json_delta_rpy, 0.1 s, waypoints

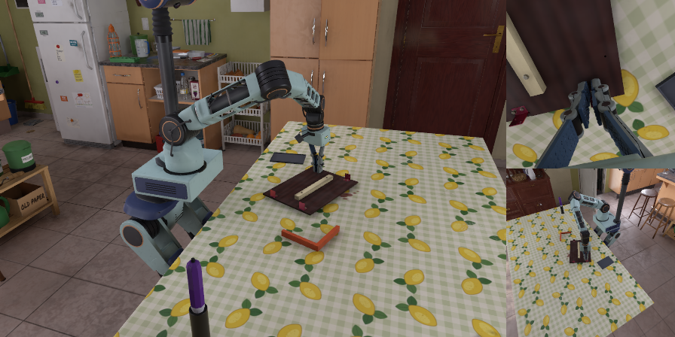R 432 352 33, 6 14 -99, -91 41 0, 6. Base. Camera 677 -1083 726, -31 85 -43, 94 33 -3

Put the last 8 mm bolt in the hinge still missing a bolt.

{"arm": {"position": {"x": -0.5, "y": 0.5, "z": 0.9}, "grip": 0.00}, "base": {"forward": -0.5, "left": -0.2, "turn_left": 0.0}}
